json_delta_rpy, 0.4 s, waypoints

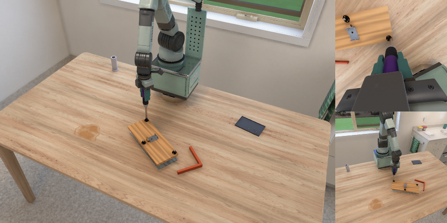R 345 -11 217, 0 0 -100, -50 -87 0, 30. Camera 1369 608 1160, -68 -32 -66, -44 90 1

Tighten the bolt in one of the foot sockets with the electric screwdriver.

{"arm": {"position": {"x": 0.2, "y": 0.1, "z": -6.5}, "grip": 0.00}}
